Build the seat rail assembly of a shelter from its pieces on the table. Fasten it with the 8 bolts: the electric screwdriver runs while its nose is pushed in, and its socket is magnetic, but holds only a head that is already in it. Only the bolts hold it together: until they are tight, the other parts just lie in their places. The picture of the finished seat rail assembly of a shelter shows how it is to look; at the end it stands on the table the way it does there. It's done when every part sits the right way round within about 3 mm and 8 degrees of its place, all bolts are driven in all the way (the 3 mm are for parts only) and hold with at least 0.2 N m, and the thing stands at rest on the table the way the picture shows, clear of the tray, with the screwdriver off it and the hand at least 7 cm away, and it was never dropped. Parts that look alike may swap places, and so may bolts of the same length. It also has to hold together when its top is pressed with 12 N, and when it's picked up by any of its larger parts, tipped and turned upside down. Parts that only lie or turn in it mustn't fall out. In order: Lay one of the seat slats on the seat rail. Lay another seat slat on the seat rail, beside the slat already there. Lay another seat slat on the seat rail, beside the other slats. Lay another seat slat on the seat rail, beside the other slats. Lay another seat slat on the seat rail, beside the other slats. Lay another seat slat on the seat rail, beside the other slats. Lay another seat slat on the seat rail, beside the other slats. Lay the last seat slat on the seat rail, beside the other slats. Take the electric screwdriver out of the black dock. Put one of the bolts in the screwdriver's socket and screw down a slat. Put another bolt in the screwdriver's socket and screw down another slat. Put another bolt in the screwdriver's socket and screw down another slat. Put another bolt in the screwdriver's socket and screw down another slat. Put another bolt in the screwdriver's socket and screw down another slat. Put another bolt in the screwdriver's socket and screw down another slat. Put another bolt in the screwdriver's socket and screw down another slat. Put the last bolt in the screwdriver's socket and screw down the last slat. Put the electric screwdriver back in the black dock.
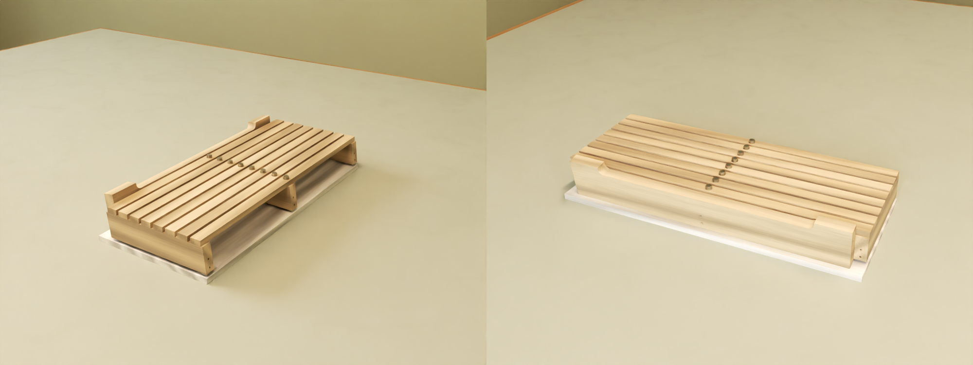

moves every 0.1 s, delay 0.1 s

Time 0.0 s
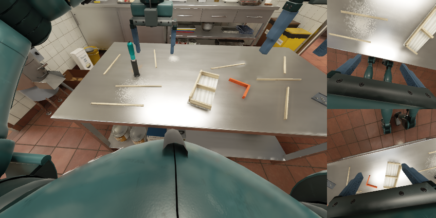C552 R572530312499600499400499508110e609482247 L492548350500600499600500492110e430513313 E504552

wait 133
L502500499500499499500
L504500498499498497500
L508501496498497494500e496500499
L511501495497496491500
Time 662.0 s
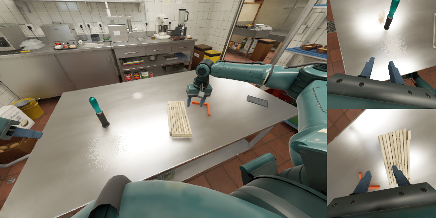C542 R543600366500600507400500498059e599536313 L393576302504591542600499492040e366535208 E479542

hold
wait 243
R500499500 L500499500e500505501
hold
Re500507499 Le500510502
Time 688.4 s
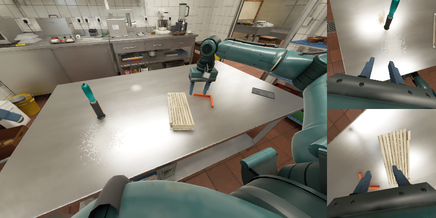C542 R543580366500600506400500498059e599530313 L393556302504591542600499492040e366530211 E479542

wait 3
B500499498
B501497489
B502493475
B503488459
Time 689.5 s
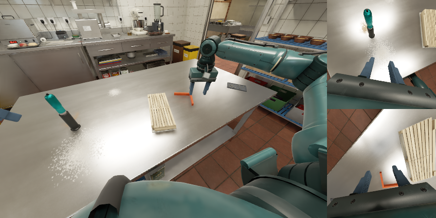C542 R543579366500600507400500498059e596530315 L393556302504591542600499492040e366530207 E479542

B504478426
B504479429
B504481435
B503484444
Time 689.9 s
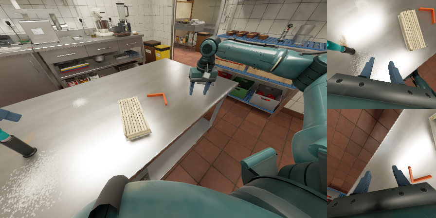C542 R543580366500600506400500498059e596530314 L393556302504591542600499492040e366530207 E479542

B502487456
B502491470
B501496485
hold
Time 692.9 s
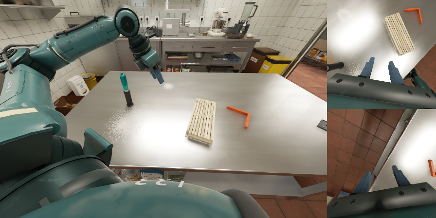C542 R637580273505600504440500580059e626530196 L497556357536591521551499414040e408530326 E534542

hold
hold
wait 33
R499499500500499500480 L498500501499499500530
R497496500502496500500 L494500505498497501500
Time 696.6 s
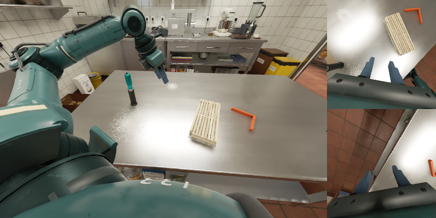C542 R637580270505600504442500581059e625530193 L499556357537591520550499413040e410530328 E535542

R494491501504492499500 L487500510496494501500
R491486502506487498500 L479501518494490502500
R486481502508482497500 L471503524492486504500
R481476502510477496500 L465503529490482505500
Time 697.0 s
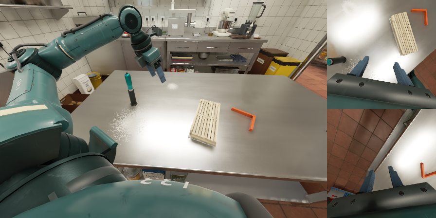C542 R634575270506599511430496572039e625530191 L493556363532593518559495420070e409531327 E535542

R478473502511474495500 L461502531490480505500
R477471503511474493500 L459502532490480505500
R479472502511475493500 L460503532491479506500
R482475501510478493500 L460503532492479507500e506494504
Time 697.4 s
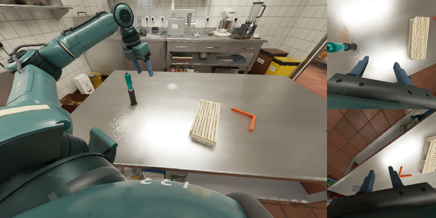C542 R625563272508595529409495541039e624530183 L476557376522597511580489441070e409532327 E535542

R486480501508483494500 L461503532492479508500
R491487501505489496500 L461502532493479507500
R495493502503493498500 L462504531494480507500
R498497501501497499500 L465503528495482507500
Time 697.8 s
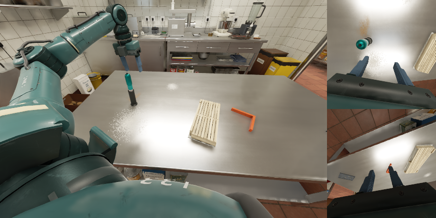C542 R620557272507591541402499519039e623530178 L459559389509599504595492469070e412530329 E535542

L471502524496485507500
L480502517498489505500
L489501510499493503500
L495500505500497502500
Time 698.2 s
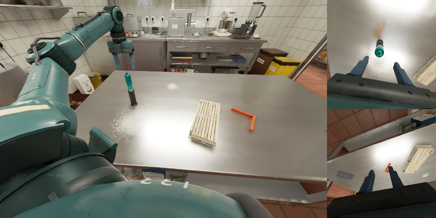C542 R620556272507591541401500517039e623530178 L448560398502600499599498489070e418528332 E535542

hold
hold
hold
hold
hold
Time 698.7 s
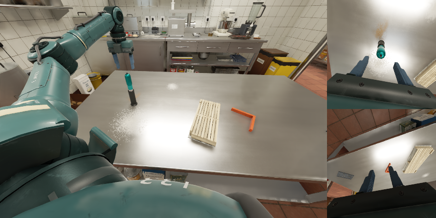C542 R620556272507591541402500517039e623530178 L447560398500600499600500490070e419528333 E535542

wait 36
L500500500500500500486
L500503501
L499507502
L498513503
L498519503
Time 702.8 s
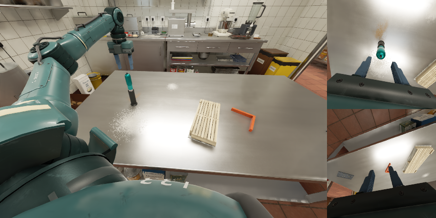C542 R620556272507591541402500517039e623530178 L447561399500600499600500490056e419528333 E535542

L499525502
L499528502e495506498
L500529501
L501529501
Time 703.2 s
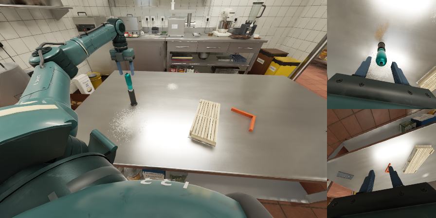C542 R620556272507591541402500517039e623530178 L447571400500600499600500490056e418531333 E535542

L501528501
L500525501
L500517500
L500511500
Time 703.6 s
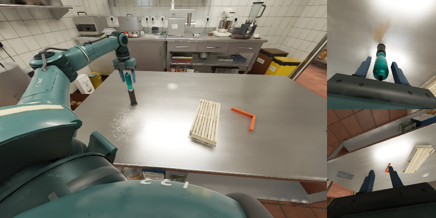C542 R620556272507591541402500517039e623530178 L447582400500600499600500490056e416534332 E535542

L500505500
hold
hold
L500500500500500500460
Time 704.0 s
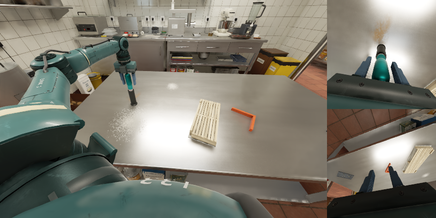C542 R620556272507591541402500517039e623530178 L447585400500600499600500490056e416535332 E535542

L500500500500500500460
L500500500500500500460
L500500500500500500460
L500500500500500500465
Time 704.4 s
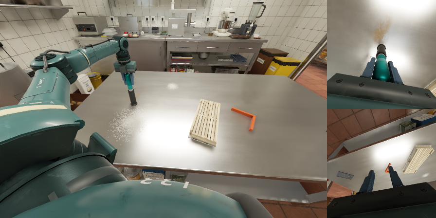C542 R620556272507591541402500517039e623530178 L447585400500600499600500490035e416535332 E535542

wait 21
L500499500
L500496500
L500491499
L500484499
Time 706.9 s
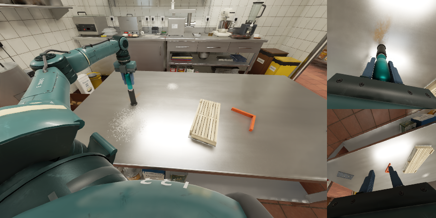C542 R620556272507591541402500517039e623530178 L447584400500600499600500490035e416535332 E535542

L500477500
L500470500
L501465499
L501460499
